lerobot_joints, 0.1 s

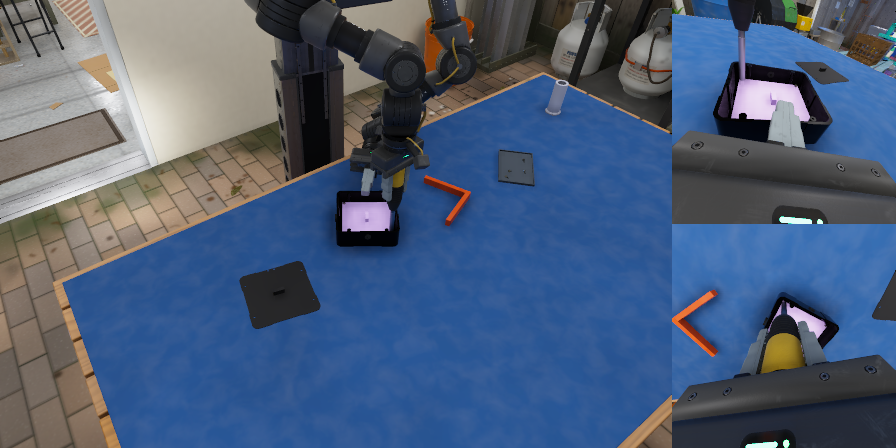R joints 86 -8 -117 56 -65 10 -43, 577 -9 163, 1 0 -100, 35 -94 0, 36. L joints 27 14 -111 80 62 -21 -141, 441 -21 59, 83 -52 -21, -53 -85 0, 0. Torso joints 850. Base. Camera 1324 -397 873, -68 23 -70, 33 94 -2
{"right_j1.pos": 85.8, "right_j2.pos": -7.9, "right_j3.pos": -116.6, "right_j4.pos": 56.3, "right_j5.pos": -65.5, "right_j6.pos": 10.1, "right_j7.pos": -42.9, "right_grip.pos": 33, "left_j1.pos": 27.2, "left_j2.pos": 14.5, "left_j3.pos": -110.8, "left_j4.pos": 80.5, "left_j5.pos": 62.2, "left_j6.pos": -20.5, "left_j7.pos": -141.1, "left_grip.pos": 0, "t1.pos": 849.8, "forward.pos": 0.0, "left.pos": 0.0, "turn_left.pos": 0.0}

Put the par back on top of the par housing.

{"right_j1.pos": 84.0, "right_j2.pos": -7.1, "right_j3.pos": -110.8, "right_j4.pos": 54.6, "right_j5.pos": -69.8, "right_j6.pos": 6.1, "right_j7.pos": -46.4, "right_grip.pos": 0, "left_j1.pos": 27.1, "left_j2.pos": 14.5, "left_j3.pos": -110.8, "left_j4.pos": 79.9, "left_j5.pos": 61.1, "left_j6.pos": -21.1, "left_j7.pos": -140.5, "left_grip.pos": 0, "t1.pos": 849.6, "forward.pos": 0.2, "left.pos": 0.0, "turn_left.pos": 0.0}
